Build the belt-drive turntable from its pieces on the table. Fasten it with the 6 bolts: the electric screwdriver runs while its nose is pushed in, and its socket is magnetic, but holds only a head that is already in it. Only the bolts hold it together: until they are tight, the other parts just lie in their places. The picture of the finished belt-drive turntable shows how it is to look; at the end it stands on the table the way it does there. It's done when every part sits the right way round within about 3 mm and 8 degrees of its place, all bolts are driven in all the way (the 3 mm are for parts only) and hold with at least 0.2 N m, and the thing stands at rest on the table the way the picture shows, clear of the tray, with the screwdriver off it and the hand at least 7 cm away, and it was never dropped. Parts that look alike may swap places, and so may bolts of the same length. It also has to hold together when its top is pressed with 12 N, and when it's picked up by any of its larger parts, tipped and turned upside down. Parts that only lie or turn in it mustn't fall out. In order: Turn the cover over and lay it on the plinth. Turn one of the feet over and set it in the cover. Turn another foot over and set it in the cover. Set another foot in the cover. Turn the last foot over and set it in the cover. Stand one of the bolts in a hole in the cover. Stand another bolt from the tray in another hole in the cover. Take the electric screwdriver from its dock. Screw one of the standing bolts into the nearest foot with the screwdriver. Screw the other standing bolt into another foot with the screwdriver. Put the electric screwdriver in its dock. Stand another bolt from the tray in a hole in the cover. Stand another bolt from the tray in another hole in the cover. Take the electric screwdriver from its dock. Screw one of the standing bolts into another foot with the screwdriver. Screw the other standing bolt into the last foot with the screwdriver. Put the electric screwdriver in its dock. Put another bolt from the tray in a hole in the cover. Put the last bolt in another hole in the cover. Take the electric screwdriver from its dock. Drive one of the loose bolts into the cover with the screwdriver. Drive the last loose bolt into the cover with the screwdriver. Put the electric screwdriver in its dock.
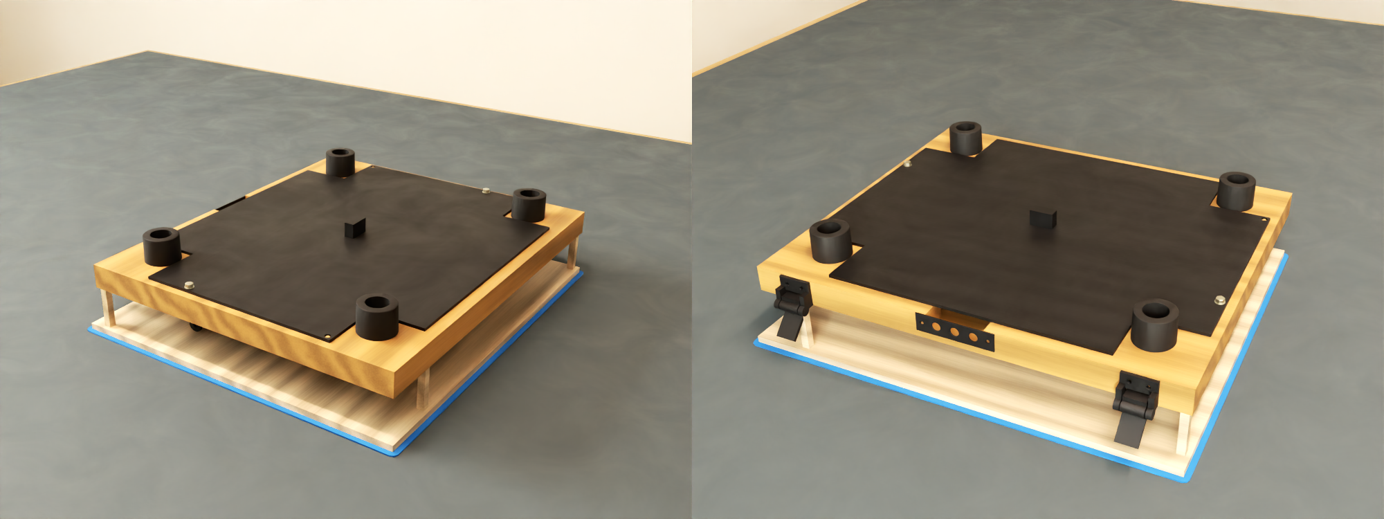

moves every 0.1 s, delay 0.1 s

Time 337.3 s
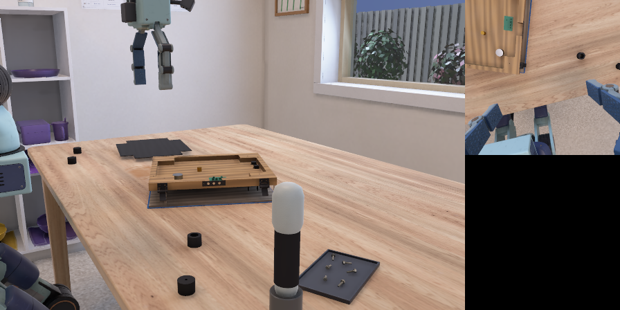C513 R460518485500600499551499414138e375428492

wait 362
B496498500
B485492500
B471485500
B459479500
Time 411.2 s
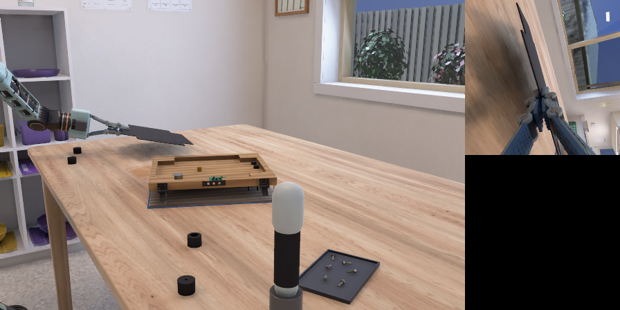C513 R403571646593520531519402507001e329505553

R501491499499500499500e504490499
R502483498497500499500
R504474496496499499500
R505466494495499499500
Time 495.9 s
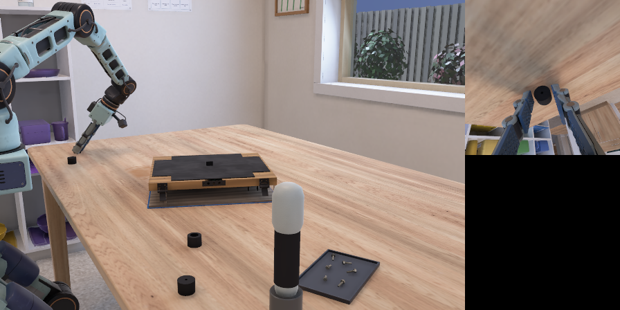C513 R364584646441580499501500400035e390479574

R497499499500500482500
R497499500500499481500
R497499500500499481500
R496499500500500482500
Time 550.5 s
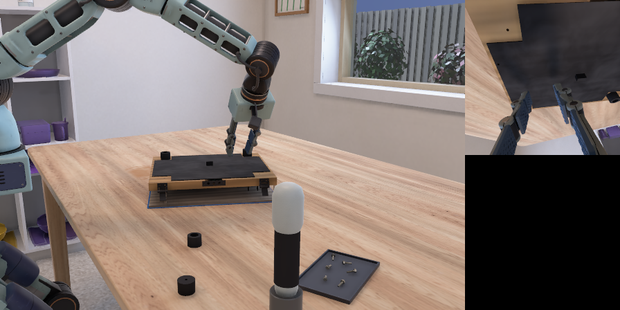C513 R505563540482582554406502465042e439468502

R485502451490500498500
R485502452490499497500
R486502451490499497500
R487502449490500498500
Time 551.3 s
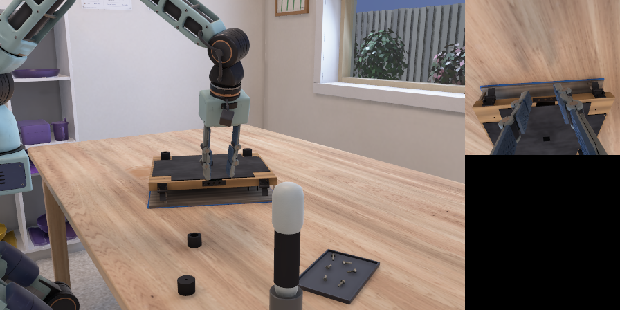C513 R493565494490596528406501465042e427453495

R488499447490500497500
R488500447490500497500
R487504448490500498500
R488508453491500498500
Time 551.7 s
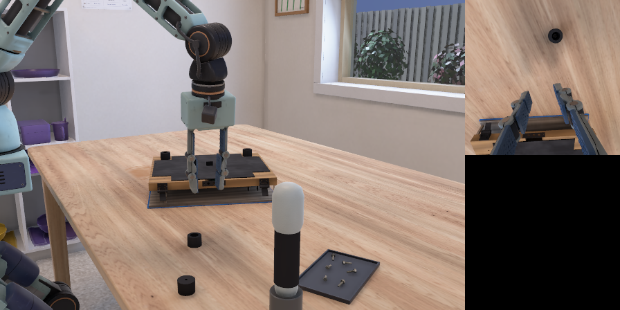C513 R487565471495599514406500465042e422449492

R489510459492500498500
R491512466493500498500
R494516476495500498500
R495519484496500499500
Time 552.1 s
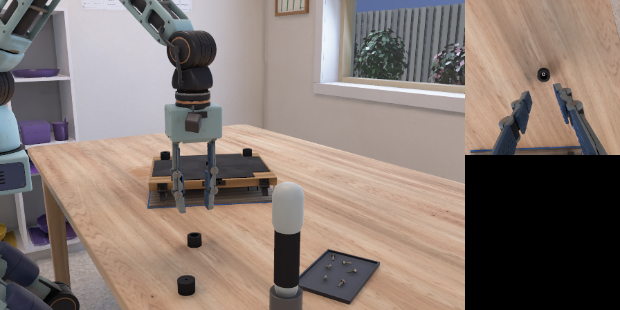C513 R483570454498600503406500465042e422449489

R498516492
R501512497
R502507499
hold
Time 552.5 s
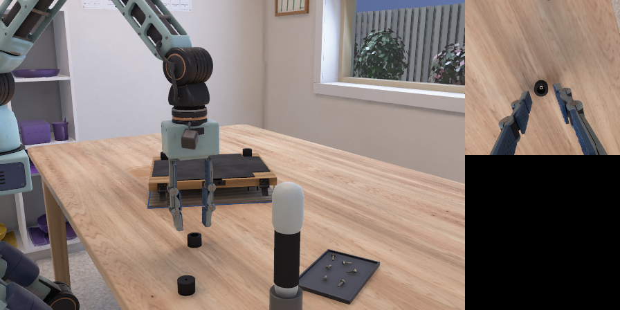C513 R482577451499600501406499465042e424451487

hold
hold
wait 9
R500503500
R501509500
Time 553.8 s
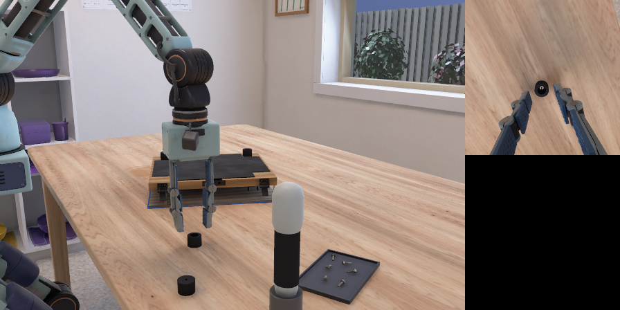C513 R483577451499600501406499465042e425452487

R501514501
R501514501
R500511501
R500508500
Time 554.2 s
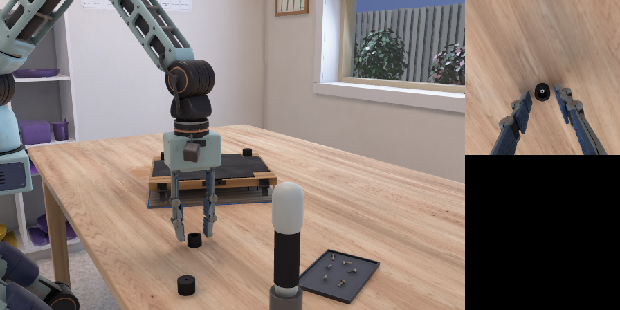C513 R483582451499600501406499465042e427454487

R500505499
hold
R500500500
R500500500500500500460
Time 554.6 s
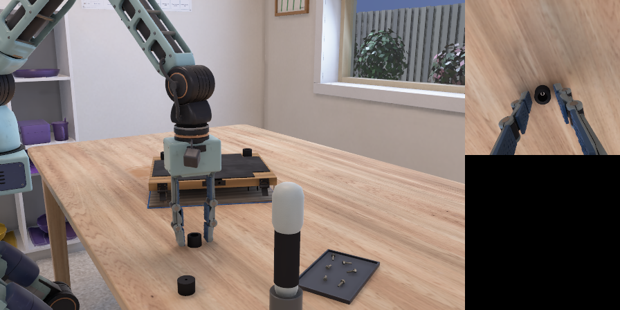C513 R483584451499600501406499465042e428455486

R500500500500500500460
R500500500500500500460
hold
hold
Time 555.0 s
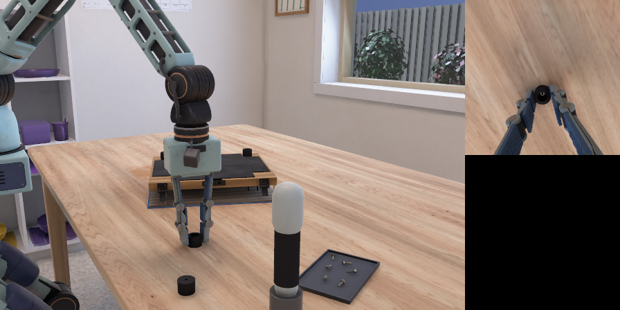C513 R483584451499600501406499465027e428455486

hold
hold
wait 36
R500496500
R500487501
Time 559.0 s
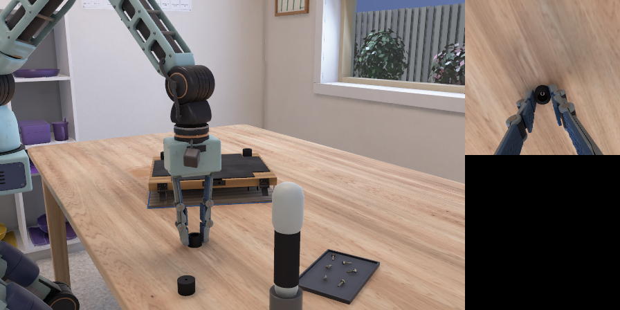C513 R483584451499600501406499465026e428455486

R499478503
R497473508
R494473515
R492475522
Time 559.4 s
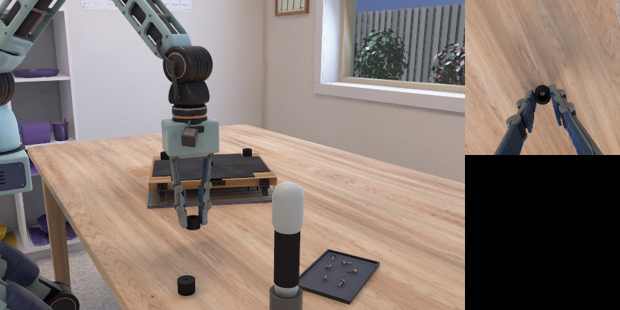C513 R482574453499600501406500465026e424451488

R489478529
R486482536
R483487542
R482493547
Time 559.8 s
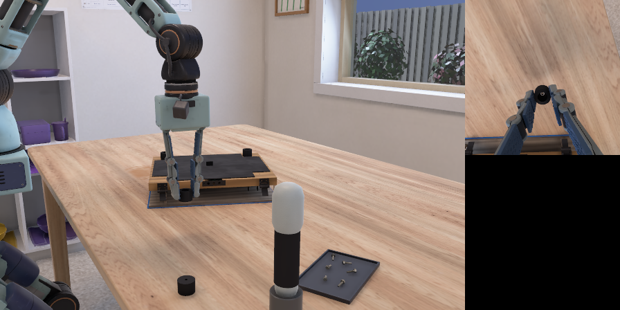C513 R477565467499600500406500465026e414443495

R482498548
R482499549
R482498550
R483498546
